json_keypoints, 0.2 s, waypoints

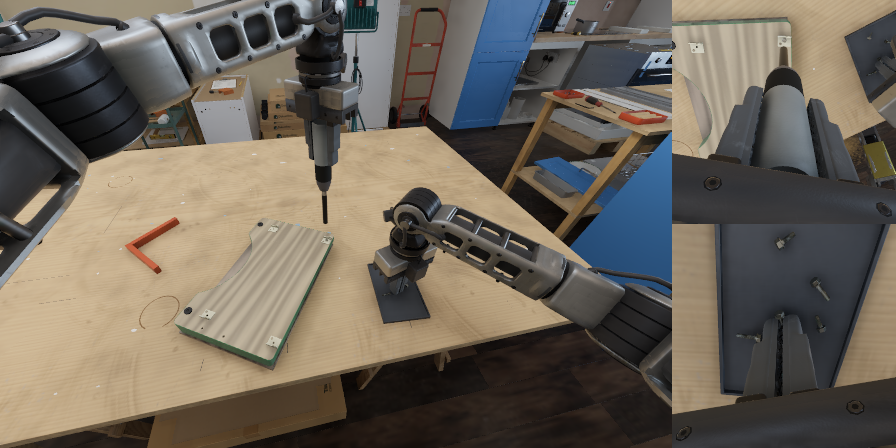R 455 -102 16, 0 0 -100, 53 -85 0, 2. L 557 59 265, 0 0 -100, -50 -86 0, 32. Base. Head 4 42. Camera 124 6 487, 74 5 -67, 7 -100 0
{"right": {"points": [455.1, -101.6, 136.1, 449.2, -92.6, 16.0, 460.7, -111.1, 16.1]}, "left": {"points": [557.0, 59.9, 384.9, 544.0, 36.9, 265.0, 570.0, 81.8, 264.8]}, "base": [0.0, 0.0, 0.000], "head": [0.069, 0.732]}

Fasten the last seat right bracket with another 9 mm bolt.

{"right": {"points": [455.1, -101.6, 151.1, 449.7, -93.4, 31.0, 460.2, -110.4, 31.1]}, "left": {"points": [556.7, 59.9, 386.2, 551.7, 50.7, 266.3, 561.8, 68.0, 266.2]}, "base": [0.0, 0.1, 0.000], "head": [0.067, 0.733]}
